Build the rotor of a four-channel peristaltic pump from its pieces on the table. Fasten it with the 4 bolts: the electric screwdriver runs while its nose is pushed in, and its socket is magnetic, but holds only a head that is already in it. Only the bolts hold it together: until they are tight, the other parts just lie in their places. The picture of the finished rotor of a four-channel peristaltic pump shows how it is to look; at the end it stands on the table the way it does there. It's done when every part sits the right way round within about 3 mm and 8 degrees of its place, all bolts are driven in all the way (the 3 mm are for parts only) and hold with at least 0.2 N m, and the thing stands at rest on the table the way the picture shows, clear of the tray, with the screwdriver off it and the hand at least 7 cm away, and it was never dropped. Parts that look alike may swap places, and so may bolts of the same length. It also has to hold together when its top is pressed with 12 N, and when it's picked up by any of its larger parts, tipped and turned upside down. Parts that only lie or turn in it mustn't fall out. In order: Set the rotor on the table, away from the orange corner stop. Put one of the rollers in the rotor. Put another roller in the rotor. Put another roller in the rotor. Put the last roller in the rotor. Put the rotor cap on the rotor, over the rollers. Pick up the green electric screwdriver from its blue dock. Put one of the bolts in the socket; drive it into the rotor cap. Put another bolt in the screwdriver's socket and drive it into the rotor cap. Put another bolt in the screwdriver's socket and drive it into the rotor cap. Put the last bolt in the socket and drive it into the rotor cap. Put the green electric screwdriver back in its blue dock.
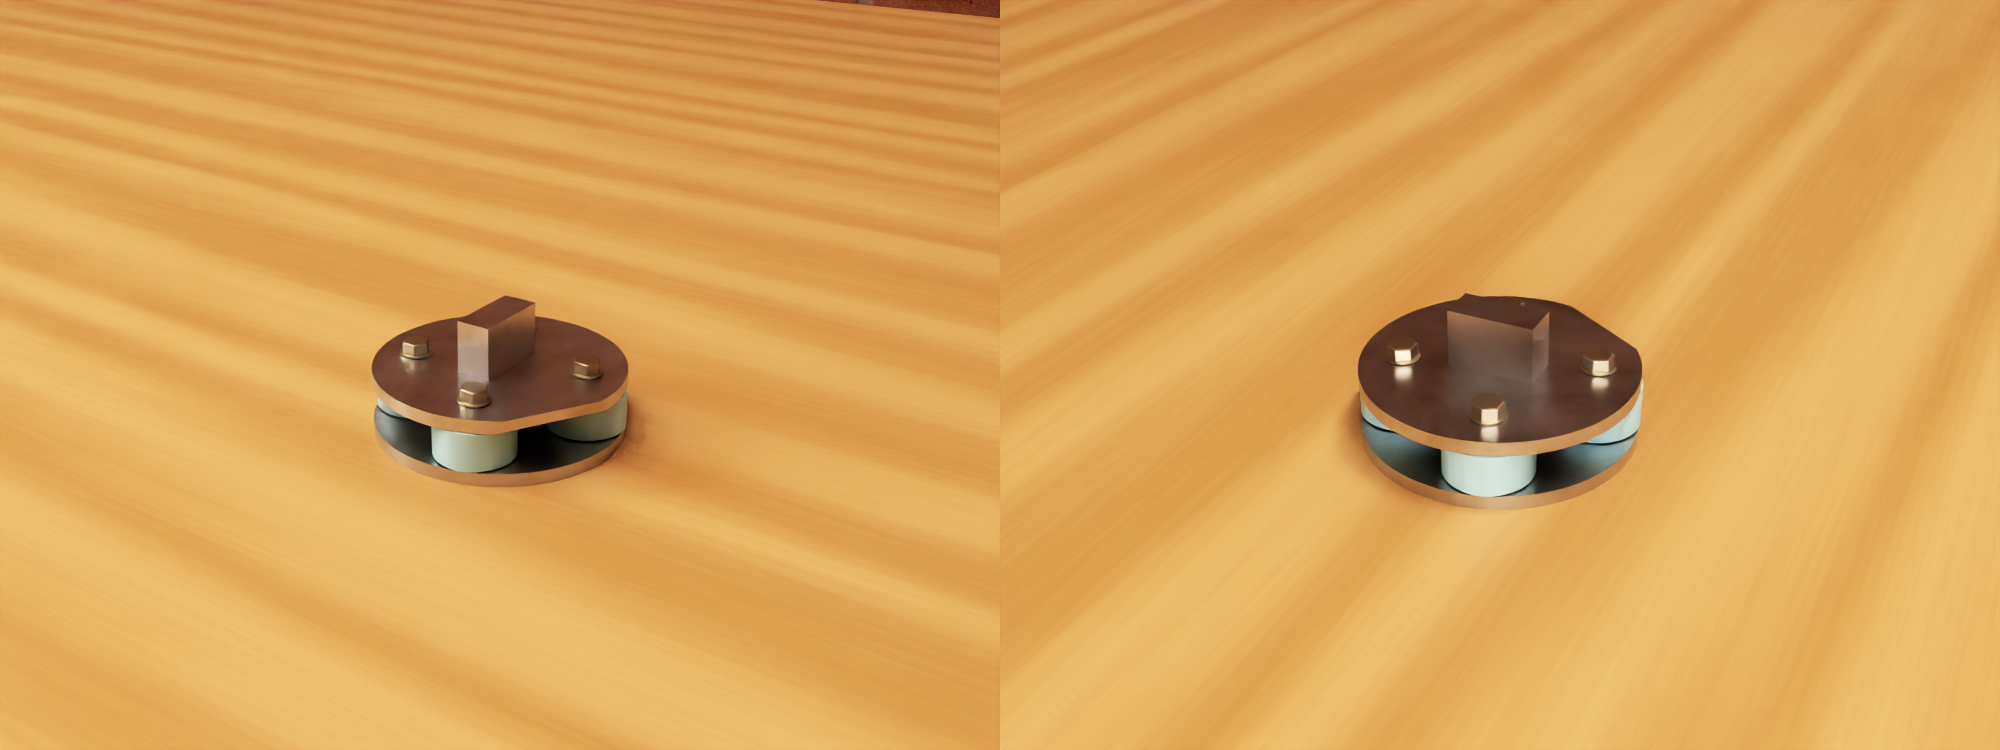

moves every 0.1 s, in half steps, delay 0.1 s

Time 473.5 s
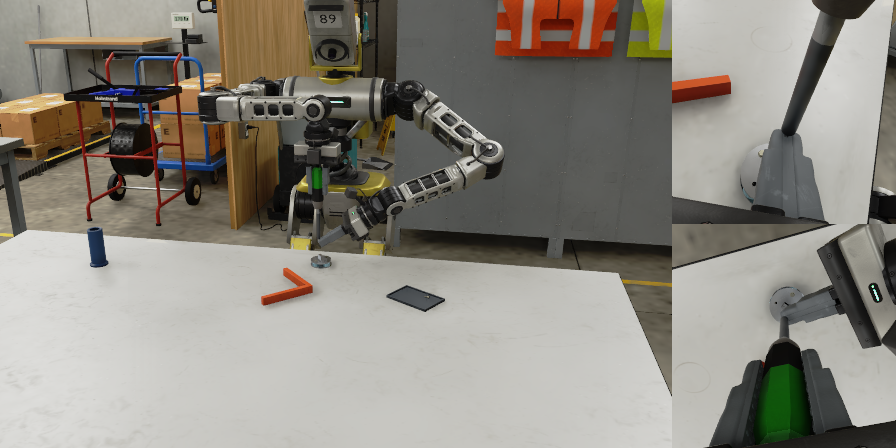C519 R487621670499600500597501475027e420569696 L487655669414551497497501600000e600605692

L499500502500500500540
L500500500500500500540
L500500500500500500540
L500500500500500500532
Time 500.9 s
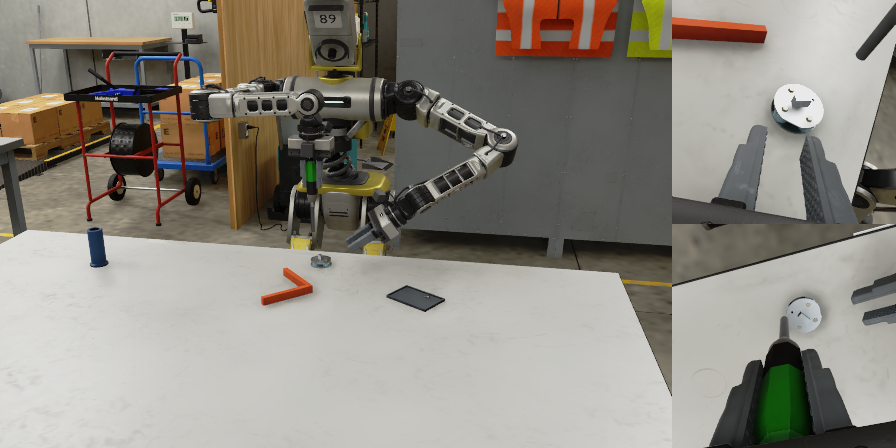C519 R482617678500600499597500475027e413567699 L509656664420559497482481596023e611597700

R493494508 L539508452545468477500
L539508452545466477500
L541508450544462476500
L541506452542460474500
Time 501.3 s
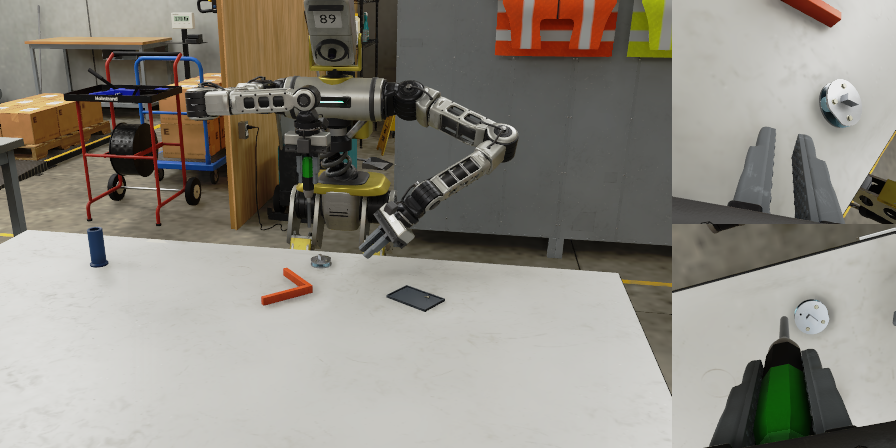C519 R481616680499600499597500475027e412566699 L518657654431572501454455577015e609594695

L539506452540460473500
L539506452538458475500e478484470
L541506452534456473500
R500498500 L541504450532456473500
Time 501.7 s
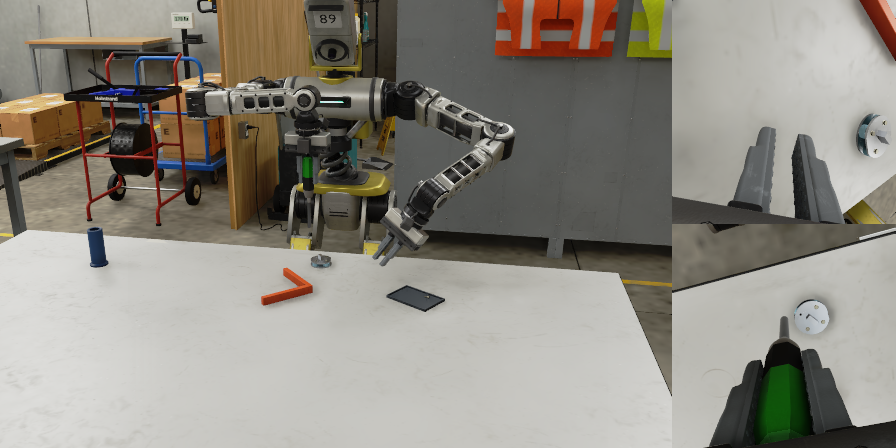C519 R481616680499600499597500475027e412567699 L525658645443582504429448548015e606592691

L541506452532454473500
L540506454530452472500
L541506452526452471500
L541506450525452470500
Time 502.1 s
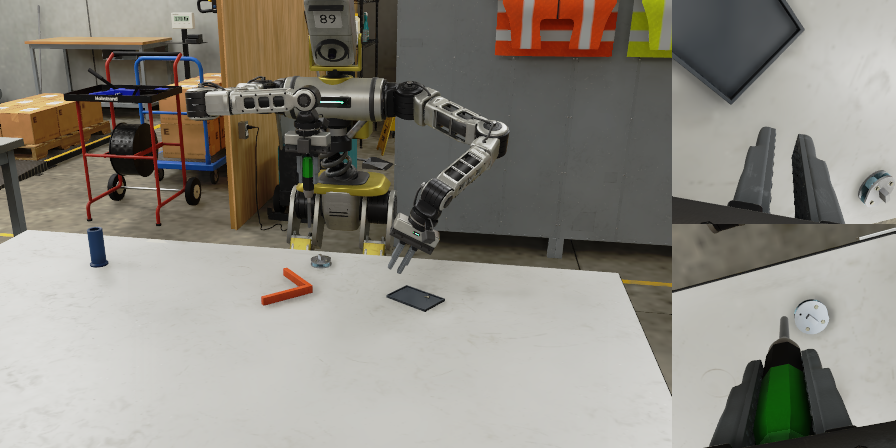C519 R481616680499600499597500475027e412566699 L536659633461592508408460502015e598589683

L541506450523450470500
L539504452521450469500
L538504456516454470500
L534502461513458473500
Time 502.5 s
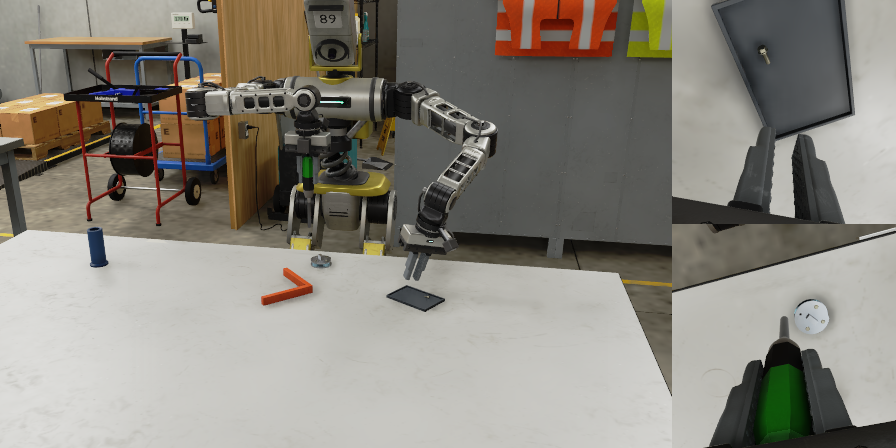C519 R481616680499600499597500475027e412566699 L544661622478597513409484462015e587588676

L526502471511466480500
L517502480506478487500
L509502490504490493500
L503502497501496496500
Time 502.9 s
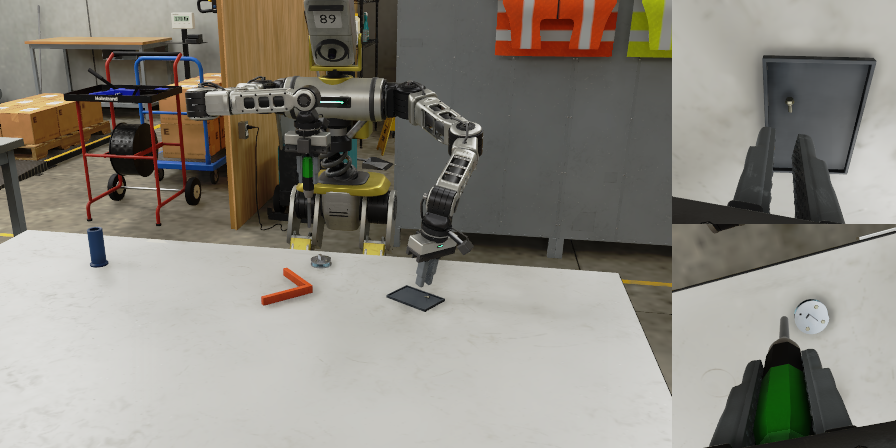C519 R481616680499600499597500475027e412566699 L549661617488598516418499443015e580588673

L500500500
hold
hold
hold
